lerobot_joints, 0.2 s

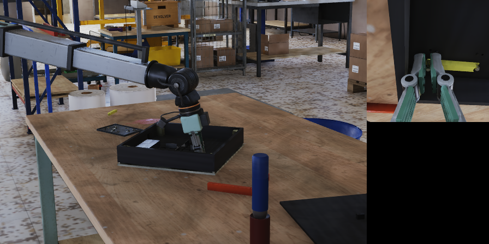R joints 48 81 237 236 4 -70 -16, 711 -704 42, 18 -10 -98, 55 84 2, 6. Torso joints 685. Base. Camera 25 -2271 583, 36 90 -25, 92 -38 -2
{"j1.pos": 47.7, "j2.pos": 80.7, "j3.pos": 236.7, "j4.pos": 236.1, "j5.pos": 3.8, "j6.pos": -69.6, "j7.pos": -15.5, "grip.pos": 6, "t1.pos": 685.0, "forward.pos": 0.0, "left.pos": 0.0, "turn_left.pos": 0.0}

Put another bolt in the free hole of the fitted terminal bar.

{"j1.pos": 47.7, "j2.pos": 80.7, "j3.pos": 236.8, "j4.pos": 236.2, "j5.pos": 3.8, "j6.pos": -69.6, "j7.pos": -15.5, "grip.pos": 22, "t1.pos": 685.0, "forward.pos": 0.0, "left.pos": 0.0, "turn_left.pos": 0.0}
